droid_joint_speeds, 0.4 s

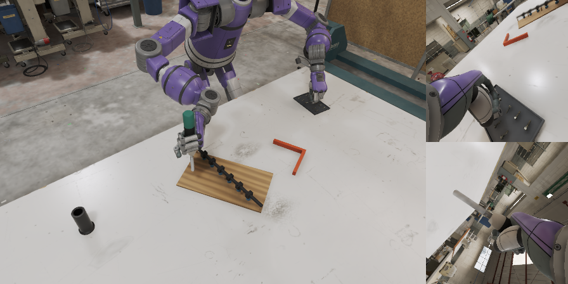R joints 104 69 -87 91 -9 -75 15, 586 -583 1001, 1 -100 -4, 100 1 1, 0, tips 35 63 103, 20 37 69, 5 36 68, -9 33 63. L joints 49 62 -40 126 40 -56 30, 446 192 781, 2 -3 -100, -90 43 -3, 0, tips 18 -41 105, 20 -54 107, 7 -45 63, -10 -43 56. Torso joints 369. Base. Camera 1149 -800 1596, -61 39 -69, 53 85 1

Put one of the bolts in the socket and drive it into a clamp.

[-0.14, -0.02, 0.12, 0.47, 0.18, -0.20, 0.21, 1.00, 0.000, 0.000, 0.000, 0.000, 0.000, 0.000, 0.004, 0.000, 0.000, 0.000, 0.000, 0.000, 0.18, -0.15, 0.05, -0.31, 0.41, -0.01, -0.04, 1.00, 0.000, 0.000, 0.000, 0.000, 0.000, 0.000, 0.000, 0.000, 0.000, 0.000, 0.000, 0.000, 0.000, 0.000, 0.000, 0.000]
